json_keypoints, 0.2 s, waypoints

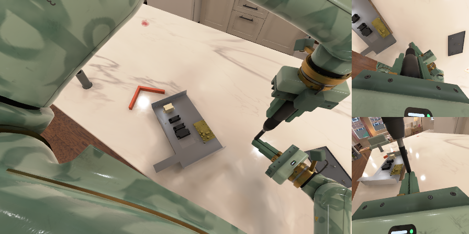R 434 -102 111, 43 87 -23, 90 -44 1, 2. L 440 -92 265, -1 0 -100, 19 -98 0, 34. Base. Head 28 58. Camera 127 32 600, 47 25 -85, 47 -88 0
{"right": {"points": [382.7, -206.8, 138.3, 424.5, -97.3, 110.5, 444.0, -106.9, 110.6]}, "left": {"points": [440.5, -91.0, 385.2, 444.6, -118.1, 265.3, 434.5, -65.0, 265.1]}, "base": [0.0, 0.0, 0.000], "head": [0.490, 1.011]}

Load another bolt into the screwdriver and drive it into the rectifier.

{"right": {"points": [383.0, -206.9, 137.8, 421.3, -95.7, 110.0, 448.0, -108.8, 110.2]}, "left": {"points": [440.3, -90.9, 386.0, 443.6, -113.4, 266.1, 435.3, -69.6, 266.0]}, "head": [0.489, 1.011]}
